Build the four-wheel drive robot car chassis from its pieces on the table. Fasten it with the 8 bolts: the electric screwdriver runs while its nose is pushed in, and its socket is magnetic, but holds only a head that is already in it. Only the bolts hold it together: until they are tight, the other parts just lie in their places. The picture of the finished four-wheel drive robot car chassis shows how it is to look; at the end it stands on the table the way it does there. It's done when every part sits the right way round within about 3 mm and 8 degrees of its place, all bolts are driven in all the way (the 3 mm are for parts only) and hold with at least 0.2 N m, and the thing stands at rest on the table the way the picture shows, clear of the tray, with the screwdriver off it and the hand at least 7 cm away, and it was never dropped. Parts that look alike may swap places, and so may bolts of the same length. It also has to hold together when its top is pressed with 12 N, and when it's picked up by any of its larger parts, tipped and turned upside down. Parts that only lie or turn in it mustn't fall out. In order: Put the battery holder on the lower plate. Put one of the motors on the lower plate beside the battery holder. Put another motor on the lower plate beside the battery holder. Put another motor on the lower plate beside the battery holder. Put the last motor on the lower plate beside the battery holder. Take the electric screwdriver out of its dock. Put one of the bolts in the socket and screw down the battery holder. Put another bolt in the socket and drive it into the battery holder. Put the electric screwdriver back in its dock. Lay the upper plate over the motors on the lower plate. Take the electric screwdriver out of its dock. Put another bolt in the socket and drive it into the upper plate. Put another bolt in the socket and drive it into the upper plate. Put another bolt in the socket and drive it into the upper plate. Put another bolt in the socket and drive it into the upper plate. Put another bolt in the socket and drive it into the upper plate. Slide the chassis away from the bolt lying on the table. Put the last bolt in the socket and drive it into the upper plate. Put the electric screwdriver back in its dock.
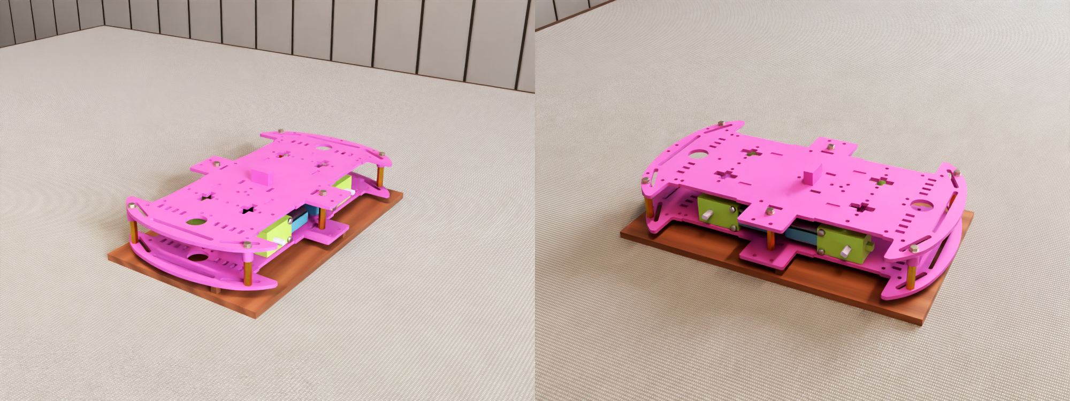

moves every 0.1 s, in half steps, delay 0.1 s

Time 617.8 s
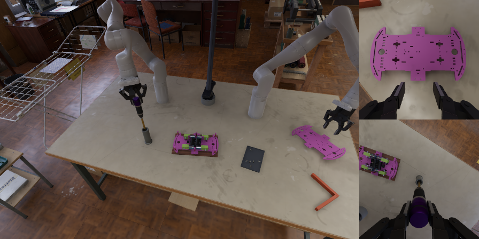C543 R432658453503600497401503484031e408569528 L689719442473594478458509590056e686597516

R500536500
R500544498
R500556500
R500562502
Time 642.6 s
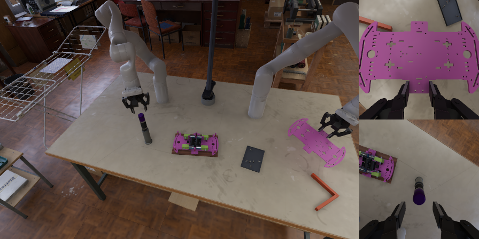C543 R432671453503600496401502484054e406571525 L661698418473596512437473573037e668581478

R521500490495488494497e487508493 L419476465533482507500
R539500484493480491500 L417478469531482509500
R554502477489472487494 L417478473531482509500
R572502469484462483505 L416478480531480509500
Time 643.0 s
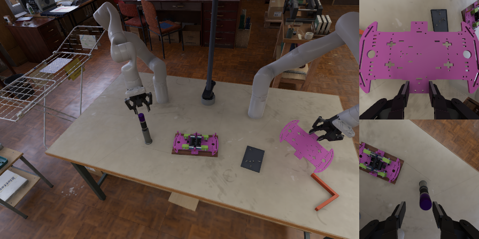C543 R438671450509599493404507473048e403573525 L644693411466589529430455556037e664584460

R587500466482454480496e462530477 L414476482531480511500
R597498465478450476500 L414476486531482513500
R605498466474448474492 L415476490530482515500
R610500468470448475500 L415476496530480515500e498530460
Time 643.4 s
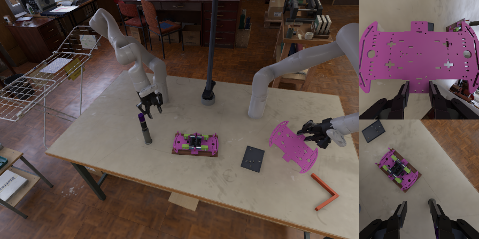C543 R457671443528595485420514442048e397578520 L626689408455578543428440534037e660590447

R612500472468448475488 L415474498528480518500
R610500476464450475500e454560456 L414476502528482518500
R611498480462454475496 L414476504528480518500
R609500484458456476500 L417476510528480520500
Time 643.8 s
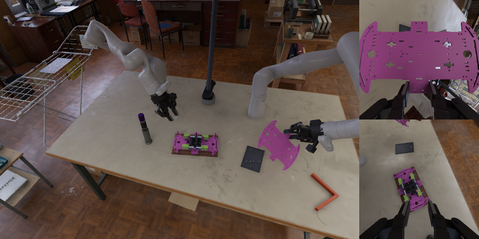C543 R481671437550584478449508414033e389588511 L608684408441563550432428510037e659595439

R607498486456460476496 L419474511526480522500
R597498487454464478500 L421474515524480522500
R594496491452468480500 L425474517522480520500
R574498495459476486500 L437480518520484518500
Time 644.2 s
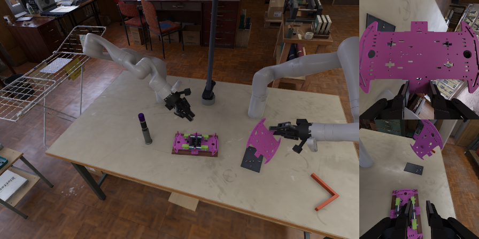C543 R504670433569566471475484404029e384599501 L591679411426544551443419486037e659598436

R556500499465482487500 L449484517516486517500
R544500498467486489500 L457486514513486515500
R538502499469488493497 L463486513511488511500e517508507
R530500499473492494500 L471490513509492509500
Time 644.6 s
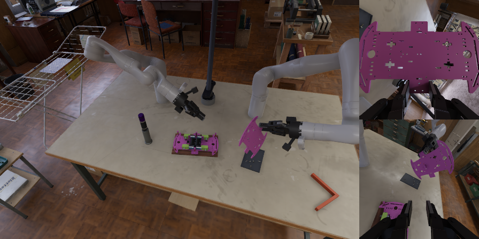C543 R516670433578552466486462409029e386601497 L580676414417529548454416471037e661600435

R520502500480494496500 L477492512505494510500
R518502502482496498500 L477492512505494510500
R518500500482496498500 L477492512507492507500
R518498502482496496500 L477492510507492507500
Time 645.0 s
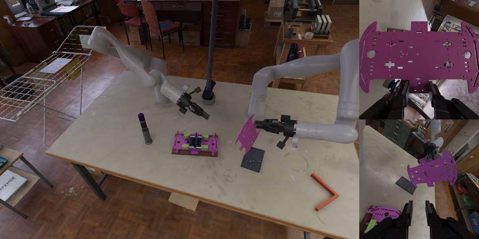C543 R521670433581545462489448415026e396591498 L575674417414521546460415465037e663601436

R514500499480496498500 L479492510507494507500
R518500498476498498500 L475490512507494509500
R516500495472500501500 L471490517507492511500
R516498497470500501500 L470488519509490511500
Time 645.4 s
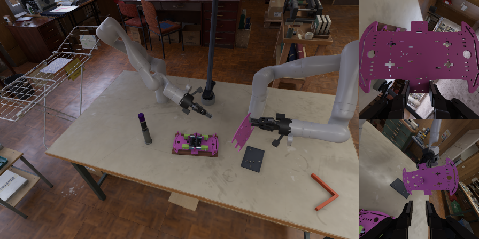C543 R525669433583537458490436424026e410582498 L569672420410514542468415459037e664602436

R514498497470500501500e567486482 L470488519509490511500
R525504490474500500500 L464486521509490513500
R542510474478502502500 L458484526512488517500
R546516472484502501500 L460484526512488517500
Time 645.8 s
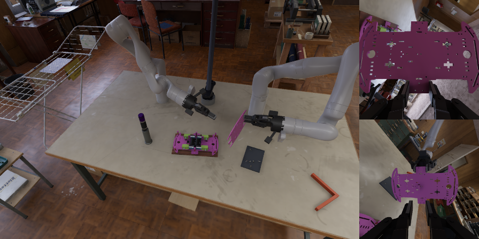C543 R529669431583528452491422438026e424580494 L562670424407502536479416451037e667605436

R536510479 L472488519509490513500
R519508488 L487494511507494507500
L496498504
hold
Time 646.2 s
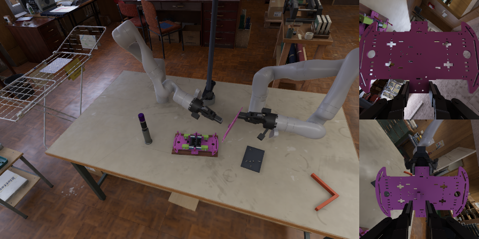C543 R536671427583526450491418443026e432583487 L556668428405493531488418445037e670609435

hold
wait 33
R502500498
R509502493
R521506486500500500503
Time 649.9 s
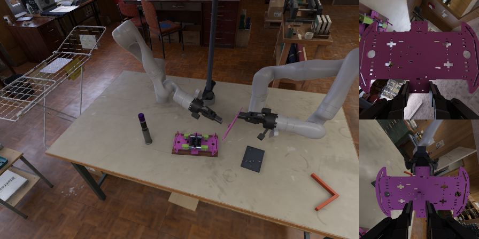C543 R536671427582526450491419443026e432583487 L556668428405493531488418445037e670609435

R530510481500500500497
R536512479
R532510479
R525508484
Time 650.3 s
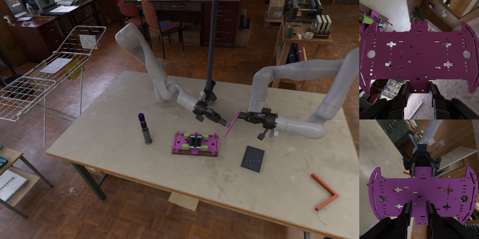C543 R542673423583526450491419443022e436586483 L556668428405493531488418445037e670609435

hold
hold
R500500500
hold
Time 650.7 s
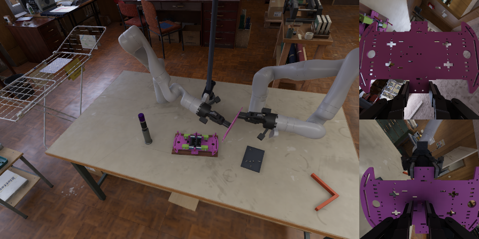C543 R545674421582526450491419443023e439588481 L556668427405493531488418445037e670609435

R500500500500500500477
hold
hold
hold
hold
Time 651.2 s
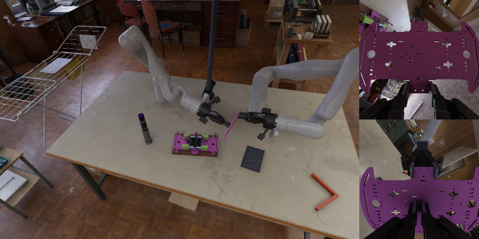C543 R545674421582526450490419443007e439588481 L556668428405493531488418445037e670609435

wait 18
L500500500498500500519
hold
hold
hold
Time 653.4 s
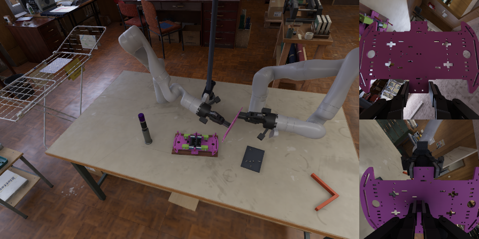C543 R545674421582526450491419443007e439588481 L556668428405493531488417445049e670609435

hold
L500500500
L502500500
L510500497
R500498500 L519502492
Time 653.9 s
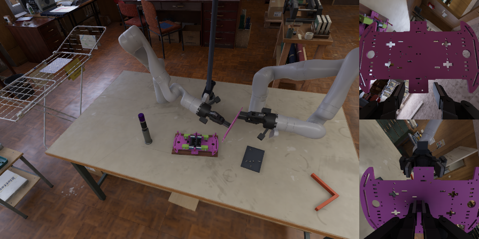C543 R545674421582526450491419443007e439588481 L557668428405493531488417445056e670609435

L533504489
L541504488
R490496505 L531502491
R479494512
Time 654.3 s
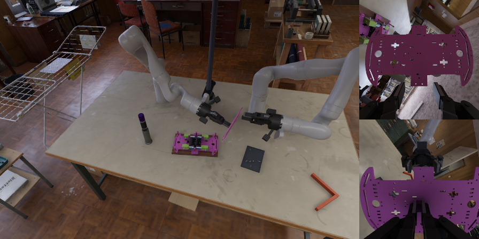C543 R545674421582526450491419443007e439587481 L563668426405493530488417445056e672609438

R467498513508504501500
R465504511520510502500
R470510501530514503500
R479514490535514505500
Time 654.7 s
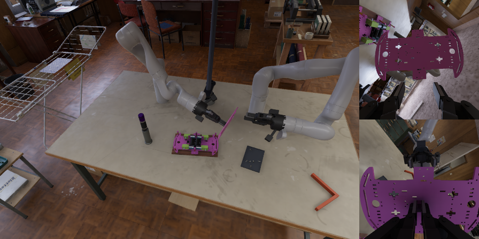C543 R539674423581530449489423438007e435584486 L564668425405493531488417445056e673609438

R485518485535516505500 L500500500
R485518487533518505500
R485518491533518505500
R483518491533518505500
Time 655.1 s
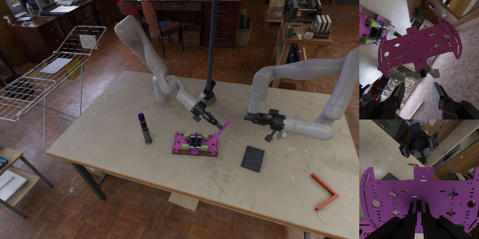C543 R535678421573545449483440422007e435579491 L564668425405493531488417445056e673610438

R481518494533520505500
R479516494533522505500
R480516496530524503500
R478516498528524503500
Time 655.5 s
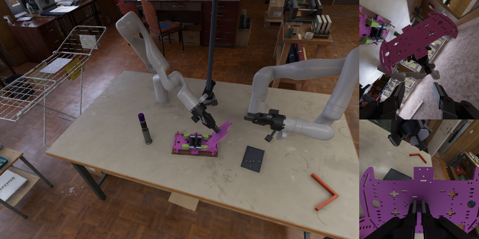C543 R531682419564559452472459413007e436577494 L564668425405493531488417445056e673610438

R478518502528524503500
R476518502528526503500
R478518504526528504500
R478516504526528504500
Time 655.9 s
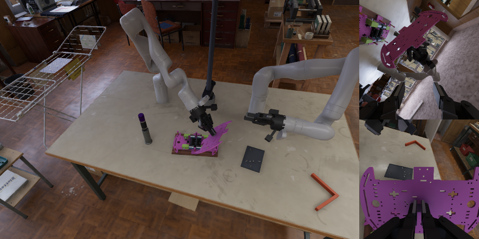C543 R526687419555571455457477413007e442574497 L564668425405493531488417445056e673610438

R477518508527528506500
R477516508524528504500
R479518512524528504500
R479518512522530504500
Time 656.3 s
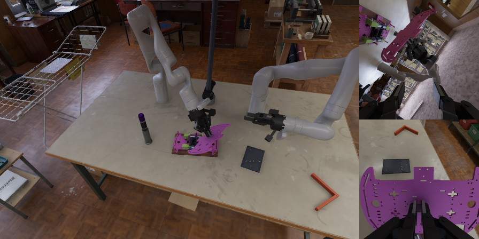C543 R521691421544580459440492420007e450572500 L564668425405493531488417445056e673610438

R479516514522530504500
R479514516522532504500
R479516516523532506500
R484516520521532506500
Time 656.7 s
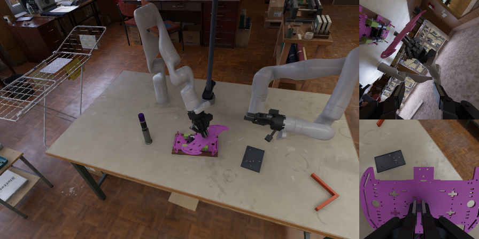C543 R516695424533587465424503436007e457571502 L564668425405493531488417445056e673610438

R484518522521532506500
R486516523518532504500
R486516523518532504500
R486516525518532504500
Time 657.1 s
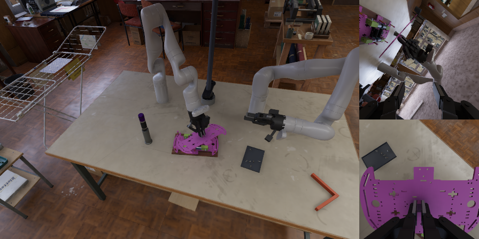C543 R512698428523593472410509456007e464572503 L564668425405493531488417445056e673610438

R486518527519534506500
R489518529519534506500
R491518529519534506500
R491518529517534507500
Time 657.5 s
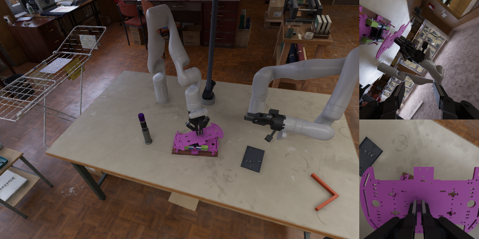C543 R509702435513597480402510481007e470573502 L564668425405493531488417445056e673610438

R493522533517532507500
R495528533517532509500
R493540529515528507500
R496550524511522505500
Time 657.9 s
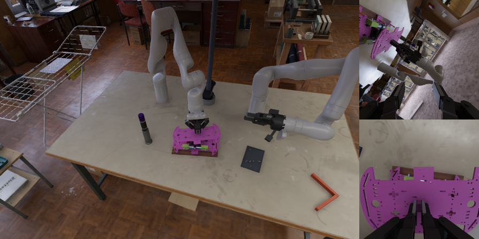C543 R507707441505599490400505506007e476576501 L564668425405493531488417445056e673610438

R495548514506514503500
R501534506
R500516500
hold
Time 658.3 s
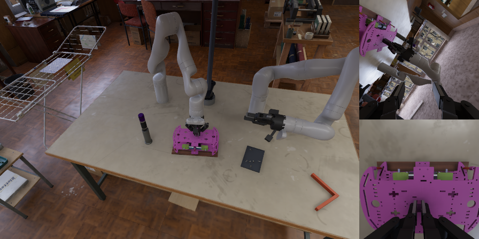C543 R506716445501600495402502518007e481580496 L564668425405493531488417445056e673610438

hold
hold
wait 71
R500500498
R497504492
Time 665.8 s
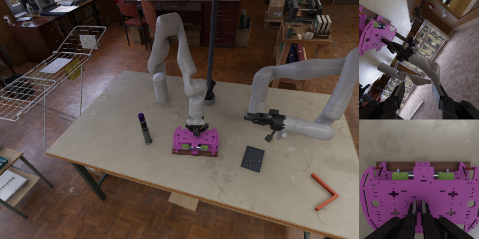C543 R506717445501600495402502517007e481580496 L564668425405493531488417445056e673610438

R497508486
R497512484
R499510486
R499510492
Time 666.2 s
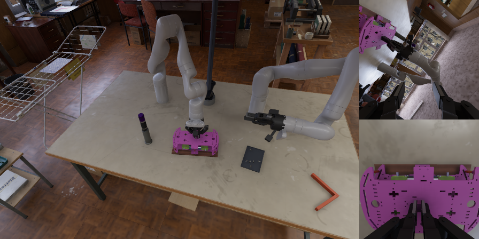C543 R506718443501600495402502517007e481582494 L564668425405493531488417445056e673610438

R500508496500500498500
R500504496
R500502498
R502502502
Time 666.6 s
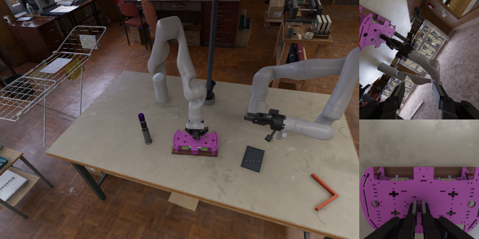C543 R506720441502600495402503517007e481583493 L564668425405493531488417445056e673609438

hold
R500502500
R500502496
R498502500
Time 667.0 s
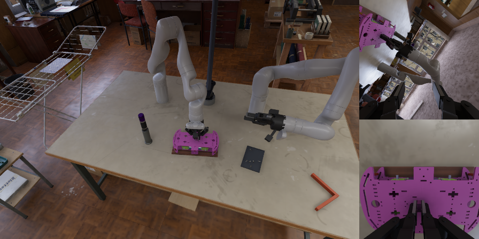C543 R506720442502600495402503517007e481583493 L564668425405493531488417445056e673610438

R498502504
R498502500
R498502496
R498502500
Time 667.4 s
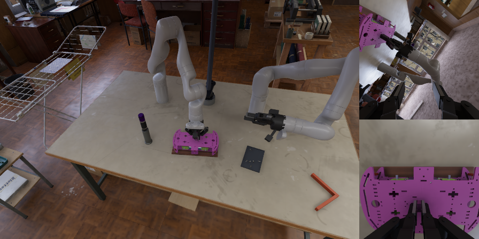C543 R506720442502600495402503517007e481583493 L564668425405493531488417445056e673610438

hold
R500502500
R500502498
R502502500
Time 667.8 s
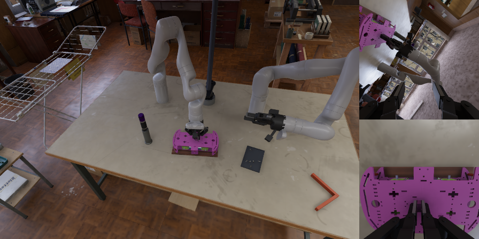C543 R505720441502600495402503517007e480583493 L564668425405493531488417445056e673610438

R502502504
R502502500
R502502498
R502502500
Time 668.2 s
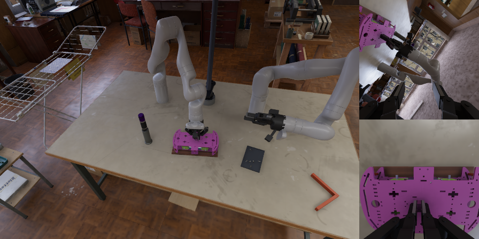C543 R506720442502600495402503517007e481583493 L564668425405493531488417445056e673610438

R500502502
R500502500
R498502496
R498502500
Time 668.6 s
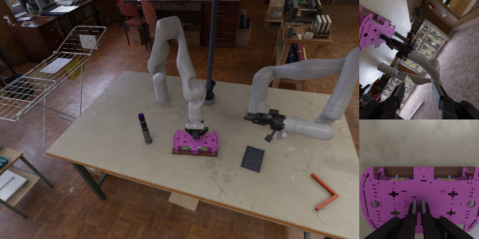C543 R506720442503600495402503517007e480583492 L564668425405493531488417445056e673610438

R498502502
R498502500
R498502496
R500502500
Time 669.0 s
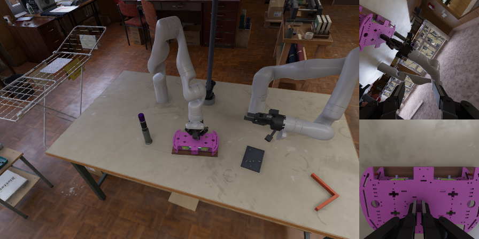C543 R505720442503600495402503517007e480583493 L564668425405493531488417445056e673610438

R500502504
R500502502
R500502500
hold
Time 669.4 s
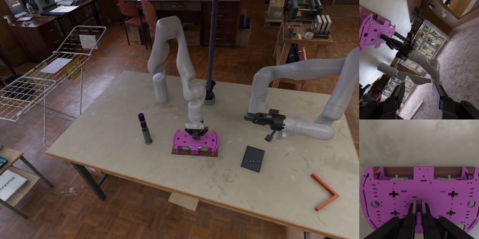C543 R505720442503600495402503518007e480582493 L564668425405493531488417445056e673610438

R500504498
hold
hold
R500504500
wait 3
